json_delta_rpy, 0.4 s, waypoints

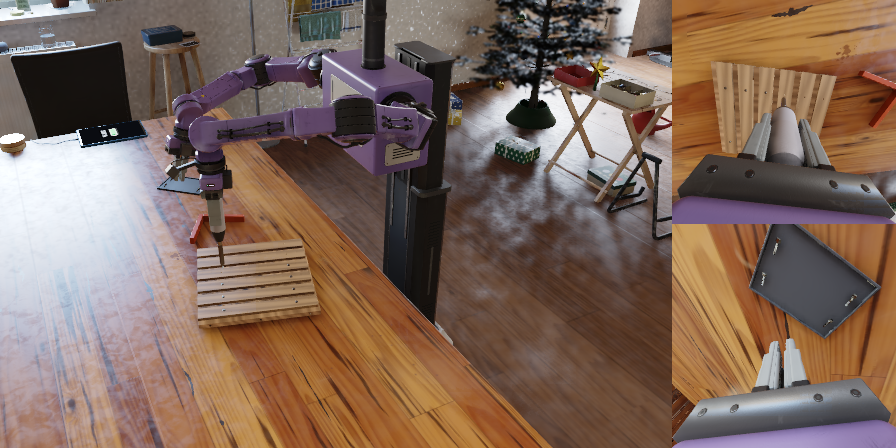R 549 -314 70, 28 11 -95, -96 1 -28, 9. L 565 177 194, 1 -1 -100, -32 -95 0, 37. Base. Camera 883 1519 987, -37 -77 -52, -90 43 0

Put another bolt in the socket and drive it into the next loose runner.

{"right": {"position": {"x": 7.4, "y": -71.8, "z": -5.7}, "rotation": {"roll": -3.3, "pitch": 12.0, "yaw": -29.5}, "grip": 0.11}, "left": {"position": {"x": 0.1, "y": -0.2, "z": 1.8}, "grip": 0.29}, "base": {"forward": 0.0, "left": -0.1, "turn_left": 0.0}}
